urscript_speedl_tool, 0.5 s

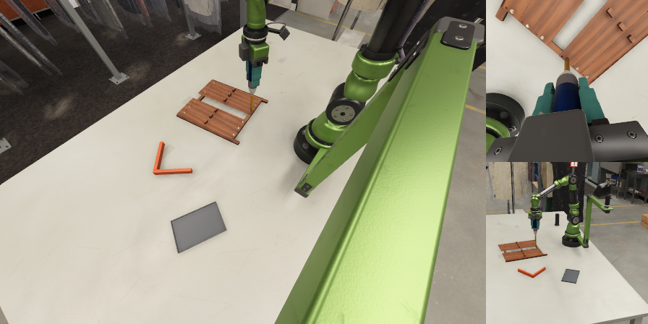R 35 366 533, 0 100 -1, -40 1 92, 34. Camera 528, 0 88 48, 100 0 0

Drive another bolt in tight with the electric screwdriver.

speedl(in_tool([0.000, 0.000, 0.000, 0.00, 0.00, 0.00]), a=5)
rq_move(252)
